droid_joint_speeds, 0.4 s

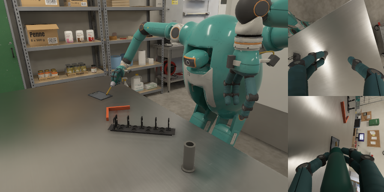R joints 27 99 -87 73 44 70 33, 334 -580 831, 71 56 -42, 33 26 91, 26, tips 0 -22 145, 12 20 146, -12 21 146. L joints 76 99 -51 104 -76 95 87, 415 429 1034, -1 0 -100, 50 86 0, 60, tips 0 39 146, 12 -37 147, -12 -38 147. Torso joints 458. Base. Camera 889 732 1259, -48 -80 -36, -85 52 -2

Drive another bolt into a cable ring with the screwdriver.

[0.05, 0.02, 0.03, 0.09, -0.02, -0.10, 0.00, 0.91, 0.000, 0.000, 0.000, 0.000, 0.000, 0.000, 0.000, 0.000, 0.000, 0.00, 0.00, 0.00, 0.00, 0.00, 0.00, 0.00, 0.52, 0.000, 0.000, 0.000, 0.000, 0.000, 0.000, 0.000, 0.000, 0.000, 0.000, 0.000, 0.000, 0.000]
